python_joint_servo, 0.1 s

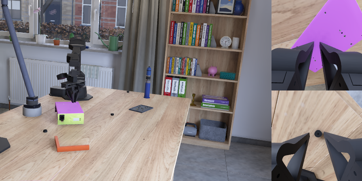R joints -76 2 125 0 53 -23, 133 -769 801, -1 0 -100, -80 -60 0, 32. L joints 69 24 79 0 76 49, 231 28 863, 1 -2 -100, -34 -94 1, 12. Camera 897 -1465 1298, -21 95 -22, 97 23 7
right.servo_j([-1.327, 0.031, 2.189, -0.008, 0.925, -0.399])
right.gripper.move(0.032)
left.servo_j([1.203, 0.426, 1.378, -0.004, 1.318, 0.861])
left.gripper.move(0.012)

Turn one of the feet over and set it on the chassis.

right.servo_j([-1.335, 0.043, 2.201, -0.008, 0.899, -0.407])
